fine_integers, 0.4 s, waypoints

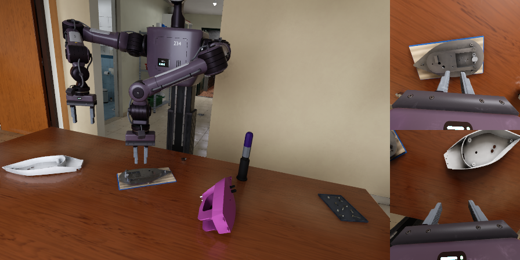R 406 -300 172, 0 0 -100, 36 -93 0, 65. L 468 22 71, 0 1 -100, 44 -90 -1, 25. Base. Camera 1187 418 493, -92 -23 -32, -27 96 8
40567,-30017,17222,30876,5769,-41,6474,46757,2153,7112,-30515,-7059,-43,2516,0,0,0

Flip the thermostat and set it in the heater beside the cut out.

40572,-30047,17217,30870,5767,-40,6474,37155,7481,6950,-30968,-1526,-12,3650,-3,15,3
